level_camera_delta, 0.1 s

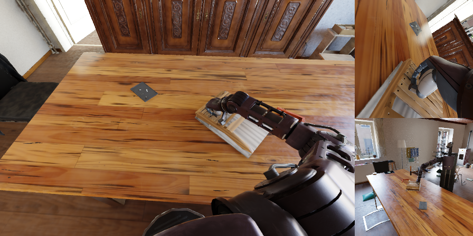R 165 579 456, 15 98 14, -69 0 72, 0, tips 14 34 90, 16 45 91, 5 37 57, -8 35 50, -18 34 45. Base. Head -24 53. Camera 651, 0 80 60, 100 0 0

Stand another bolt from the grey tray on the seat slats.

R500500500t500497500i499503500m500500500r500500500l501499500 B500500500
